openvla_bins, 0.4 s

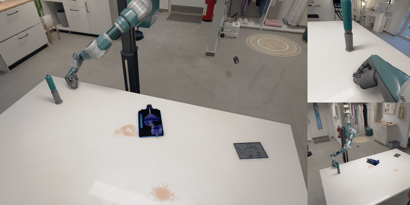R -573 -112 1440, 29 93 22, -85 36 -38, 1, tips 16 35 124, 16 57 125, 7 44 66, -10 42 59, -21 41 54. Base. Camera 886, 0 -75 -66

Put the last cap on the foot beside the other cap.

128 129 130 126 129 127 0 127 128 128 128 128 128 128 128 128 128 128 128 128 128 128 128 128 128
